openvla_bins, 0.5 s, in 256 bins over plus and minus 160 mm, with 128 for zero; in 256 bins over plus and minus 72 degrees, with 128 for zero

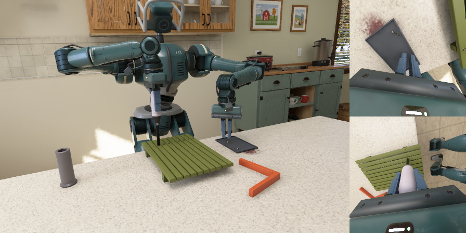R -68 -35 783, 5 97 25, -37 -21 90, 33. L 208 73 872, 5 97 25, -93 -4 37, 10. Base. Camera 343, -5 -97 -25

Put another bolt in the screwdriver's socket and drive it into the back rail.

128 128 128 128 128 128 0 128 128 128 128 128 128 23 128 128 128
